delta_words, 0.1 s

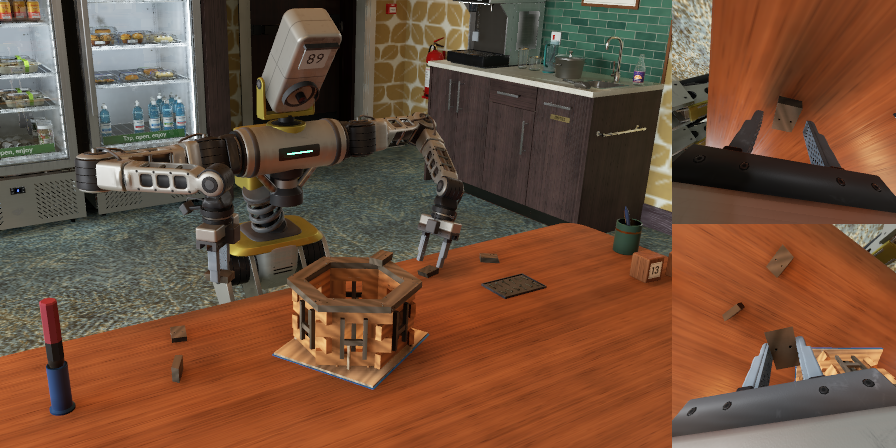R -243 635 1429, -1 100 1, 31 0 95, 33. L 276 787 1874, -24 94 -25, 73 1 -68, 57. Base. Camera 827, 0 34 94, 100 -1 0

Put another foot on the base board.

R right 47 up 15 away 10 ccw 5 close 10 L up 1 tipaway 0 B500500500
